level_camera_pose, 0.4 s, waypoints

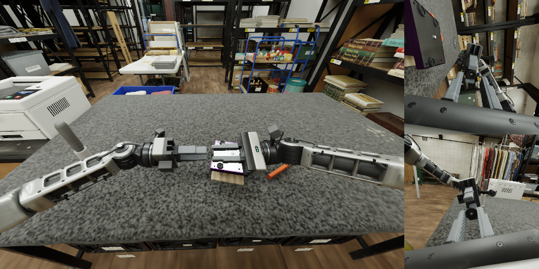R 39 285 262, -100 0 -3, -2 -34 94, 23. L 0 284 260, 100 0 3, 1 -94 -34, 34. Base. Camera 465, 0 64 77, 100 0 0
R510571316400500497498466594023 L500571315600500503501406466034 B500500500

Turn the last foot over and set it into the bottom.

R510571316400500497498466594000 L505571315
